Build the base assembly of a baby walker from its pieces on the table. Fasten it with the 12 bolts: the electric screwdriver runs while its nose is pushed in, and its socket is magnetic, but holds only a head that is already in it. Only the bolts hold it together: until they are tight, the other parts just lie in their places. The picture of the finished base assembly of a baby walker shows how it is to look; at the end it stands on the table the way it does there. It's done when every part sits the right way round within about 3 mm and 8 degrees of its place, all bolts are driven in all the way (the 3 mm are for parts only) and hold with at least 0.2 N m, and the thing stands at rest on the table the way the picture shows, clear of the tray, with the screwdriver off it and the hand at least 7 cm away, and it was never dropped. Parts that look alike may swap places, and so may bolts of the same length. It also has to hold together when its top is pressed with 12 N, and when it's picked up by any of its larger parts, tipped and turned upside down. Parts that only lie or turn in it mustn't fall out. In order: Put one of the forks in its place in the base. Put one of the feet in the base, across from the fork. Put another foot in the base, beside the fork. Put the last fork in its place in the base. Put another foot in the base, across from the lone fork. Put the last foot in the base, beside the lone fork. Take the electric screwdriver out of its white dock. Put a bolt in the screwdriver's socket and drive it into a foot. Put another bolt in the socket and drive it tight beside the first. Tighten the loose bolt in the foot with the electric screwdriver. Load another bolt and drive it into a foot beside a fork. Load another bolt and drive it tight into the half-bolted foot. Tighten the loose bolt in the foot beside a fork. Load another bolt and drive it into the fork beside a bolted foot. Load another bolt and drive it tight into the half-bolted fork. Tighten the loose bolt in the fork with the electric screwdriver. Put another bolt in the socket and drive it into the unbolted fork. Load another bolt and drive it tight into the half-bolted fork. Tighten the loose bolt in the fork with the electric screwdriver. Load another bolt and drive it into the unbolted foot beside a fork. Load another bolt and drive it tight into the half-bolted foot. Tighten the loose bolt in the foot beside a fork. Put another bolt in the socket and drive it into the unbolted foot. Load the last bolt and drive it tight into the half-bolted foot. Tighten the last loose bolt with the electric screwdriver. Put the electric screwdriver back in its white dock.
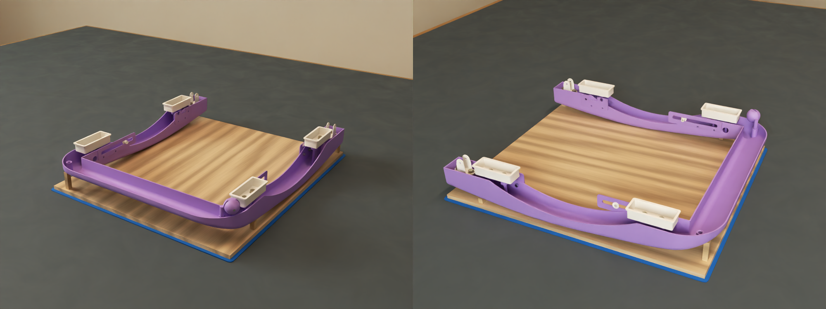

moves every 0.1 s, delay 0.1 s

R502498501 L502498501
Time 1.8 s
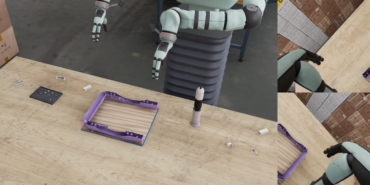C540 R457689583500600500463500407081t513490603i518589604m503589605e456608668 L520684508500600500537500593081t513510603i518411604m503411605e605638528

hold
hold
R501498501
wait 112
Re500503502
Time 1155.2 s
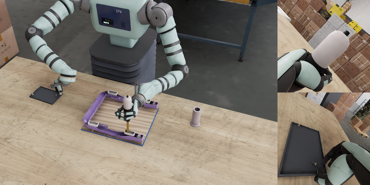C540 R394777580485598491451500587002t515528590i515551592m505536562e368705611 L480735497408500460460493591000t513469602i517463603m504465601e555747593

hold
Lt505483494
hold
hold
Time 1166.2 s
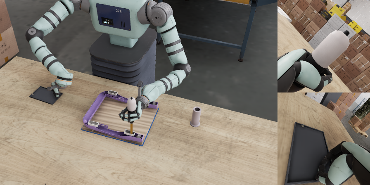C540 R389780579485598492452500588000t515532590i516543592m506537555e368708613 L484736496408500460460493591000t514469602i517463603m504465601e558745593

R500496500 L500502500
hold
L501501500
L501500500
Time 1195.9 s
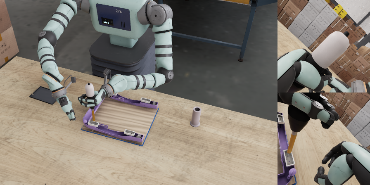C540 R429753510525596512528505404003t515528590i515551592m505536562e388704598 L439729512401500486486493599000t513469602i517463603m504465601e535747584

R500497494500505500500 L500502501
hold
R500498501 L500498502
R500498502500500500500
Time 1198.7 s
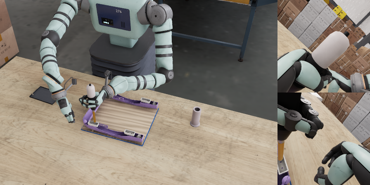C540 R429753507526596512521506403003t515528590i515551592m505536562e393702595 L439730513401500486486493599000t513469602i517463603m504465601e535748586

hold
hold
hold
hold
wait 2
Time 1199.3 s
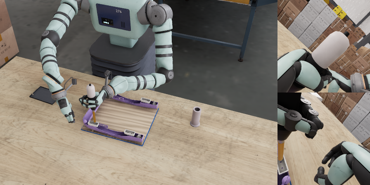C540 R429753507526596512521506403003t515528590i515551592m505536562e393702595 L439730513401500486486493599000t513469602i517463603m504465601e535748586

hold
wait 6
L500498501
L500499501
L500500501
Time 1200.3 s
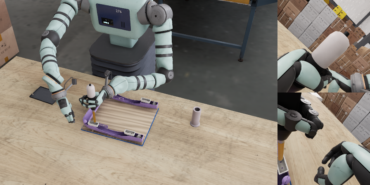C540 R429753507526596512521506403003t515528590i515551592m505536562e393702595 L439730513401500486486493599000t513469602i517463603m504465601e535748586

L500500501
L500500501
L500501501
L500502501
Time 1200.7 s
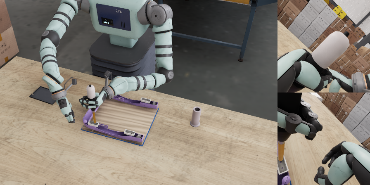C540 R429753507526596512521506403003t515528590i515551592m505536562e393702595 L439731512401500486486493599000t513469602i517463603m504465601e535748586

L499502502
hold
L500499501
hold
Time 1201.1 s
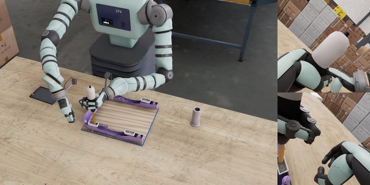C540 R429753507526596512521506403003t515528590i515551592m505536562e393702595 L439732513401500486486493599000t513469602i517463603m504465601e535749587

hold
hold
hold
hold
hold
hold
Lt505483494
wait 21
L500498502
L501499502
L502500503
L501500502
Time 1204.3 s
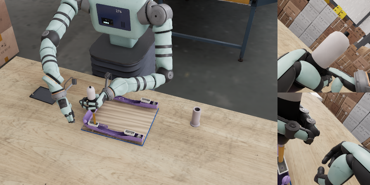C540 R429753507526596512521506403003t515528590i515551592m505536562e393702595 L439733512401500486486493599000t513469602i517463603m504465601e535749587

hold
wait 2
L500497502
hold
L500498502
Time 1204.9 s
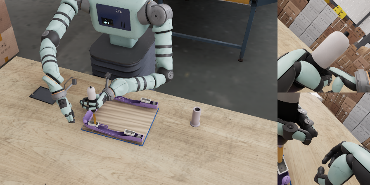C540 R429753507526596512521506403003t515528590i515551592m505536562e393702595 L440733513401500486486493599000t513469602i517463603m504465601e535749587

hold
L499499502
hold
hold
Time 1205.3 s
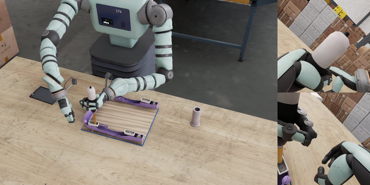C540 R429753507526596512521506403003t515528590i515551592m505536562e393702595 L439734513401500486486493599000t513469602i517463603m504465601e535749588

hold
hold
hold
hold
hold
hold
hold
hold
hold
hold
hold
hold
hold
hold
hold
hold
Li497522485
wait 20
L500497501
hold
L499497502
Le501498496
hold
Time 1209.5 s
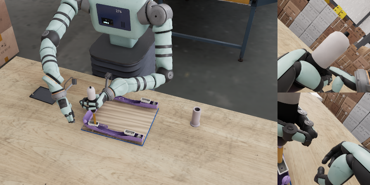C540 R429753507526596512521506403003t515528590i515551592m505536562e393702595 L439734513401500486486493599000t513469602i517463603m504465601e535749588

hold
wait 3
Lt506483494
hold
hold
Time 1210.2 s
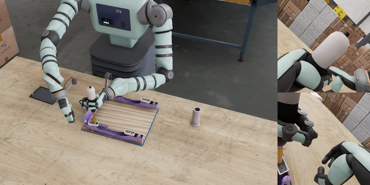C540 R429753507526596512521506403003t515528590i515551592m505536562e393702595 L439733513401500486486493599000t513469602i517463603m504465601e535749587

Lt505483494
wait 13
Li497522486
hold
hold
Li497523485
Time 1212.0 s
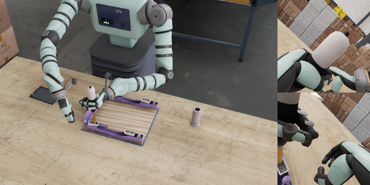C540 R429753507526596512521506403003t515528590i515551592m505536562e393702595 L439734513401500486486493599000t514469602i517462604m504465601e535749587

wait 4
L500498501
L499500500
L499501500
L500500500
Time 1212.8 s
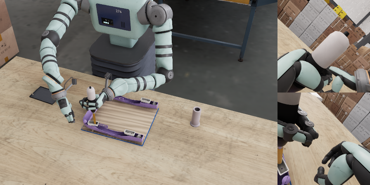C540 R429753507526596512521506403003t515528590i515551592m505536562e393702595 L439734513401500486486493599000t514469602i517463604m504465601e535749587

hold
L500499501t504483494
L501499502i497523485
hold
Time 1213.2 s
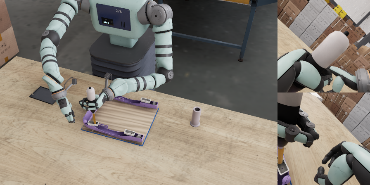C540 R429753507526596512521506403003t515528590i515551592m505536562e393702595 L439734513401501486486493599000t514469602i517463604m504465601e535749587

L500498502
L500498502
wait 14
Lt503484495
hold
hold
Lt504483494
hold
hold
hold
hold
hold
hold
hold
hold
L500498501
L500497501
hold
L500496502
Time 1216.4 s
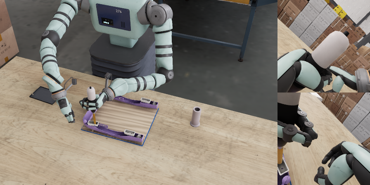C540 R429753507526596512521506403003t515528590i515551592m505536562e393702595 L439734513401500486486493599000t513469602i517463603m504465601e535749587

hold
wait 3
L500498501
hold
hold
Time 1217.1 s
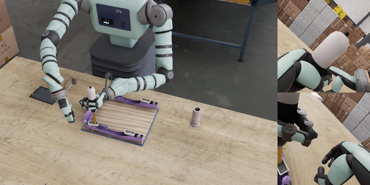C540 R429753507526596512521506403003t515528590i515551592m505536562e393702595 L439734513401500486486493599000t513469602i517463603m504465601e535749587

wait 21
L500497501
L500498500
hold
hold
L500497501
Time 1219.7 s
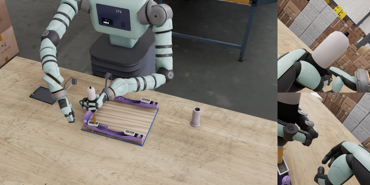C540 R429753507526596512521506403003t515528590i515551592m505536562e393702595 L439734513401500486486493599000t513469602i517463603m504465601e535749587

hold
hold
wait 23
L500498502
L501500503
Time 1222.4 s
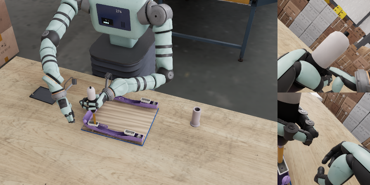C540 R429753507526596512521506403003t515528590i515551592m505536562e393702595 L439733513401500486486493599000t513469602i517463603m504465601e535749587

L501502503
hold
hold
L500499500
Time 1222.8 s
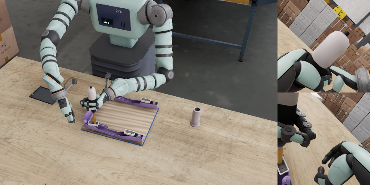C540 R429752507526596512521506403003t515528590i515551592m505536562e393702595 L440734513401500486486494599000t513469602i517463603m504465601e536749587

L500499499
hold
hold
hold
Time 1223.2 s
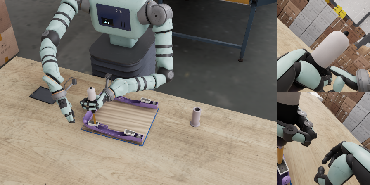C540 R429753507526596512521506403003t515528590i515551592m505536562e393702595 L440734513401501486486493599000t513469602i517463603m504465601e536749587

hold
hold
hold
hold
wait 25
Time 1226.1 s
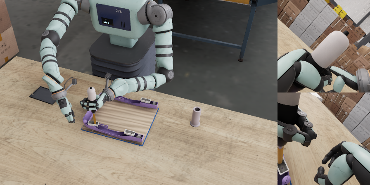C540 R429752507526596512521506403003t515528590i515551592m505536562e393702595 L440734513401501486486493599000t513469602i517463603m504465601e536749587

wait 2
L500500502500500501500
L501501502
L501502501
L501502501499500501500
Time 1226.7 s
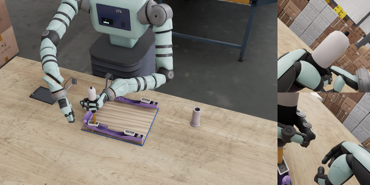C540 R429752507526596512521506403003t515528590i515551592m505536562e393702595 L440735513401500486486493599000t513469602i517463603m504465601e536749587

L501502501
L501502501500500501500
L500502500
hold
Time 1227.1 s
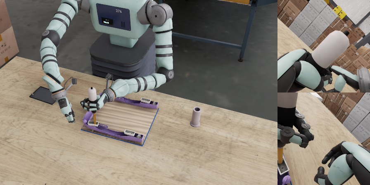C540 R429752507526596512521506403003t515528590i515551592m505536562e393702595 L440735513401499486486494599000t513469602i517463603m504465601e536749588

hold
L501502500
hold
L501501501
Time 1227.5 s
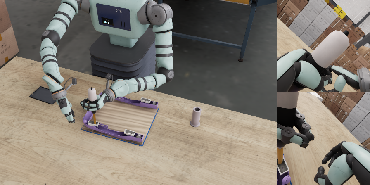C540 R429752507526596512521506403003t515528590i515551592m505536562e393702595 L440735513401500486486494599000t513469602i517463603m504465601e536749588

L500501501
hold
L500501500
hold
